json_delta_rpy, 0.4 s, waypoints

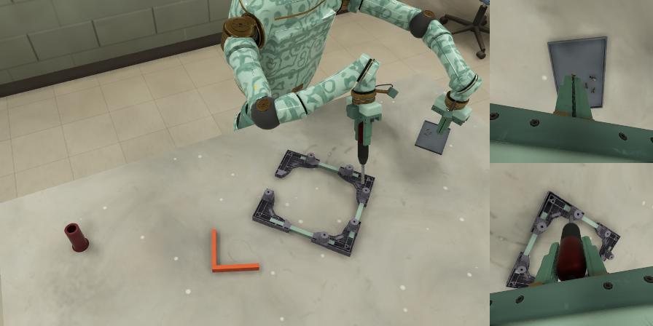R 567 -141 201, 34 -13 -93, 88 -30 36, 32. L 643 232 65, 0 0 -100, -100 -5 0, 2. Base. Camera 1024 -966 1086, -51 42 -75, 63 78 0

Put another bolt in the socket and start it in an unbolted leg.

{"right": {"position": {"x": 60.8, "y": -20.2, "z": 17.3}, "rotation": {"roll": 6.9, "pitch": 13.0, "yaw": -22.2}, "grip": 0.00}, "left": {"position": {"x": -0.2, "y": 0.0, "z": -0.1}, "grip": 0.00}, "base": {"forward": 0.0, "left": 0.1, "turn_left": 0.0}}
